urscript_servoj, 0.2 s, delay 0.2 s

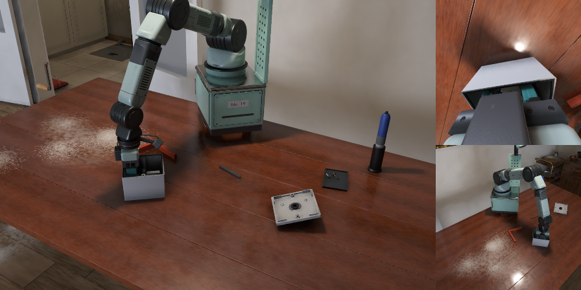R joints -45 61 -5 91 9 28 40, 391 320 38, 0 0 -100, -9 -100 0, 44. Camera 419 1519 820, -21 -85 -49, -97 24 1
servoj([-0.7859, 1.0564, -0.0819, 1.5906, 0.1515, 0.4948, 0.7053])
rq_move(136)

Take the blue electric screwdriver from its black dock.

servoj([-0.7951, 0.9527, -0.0936, 1.6317, 0.1453, 0.5579, 0.7106])
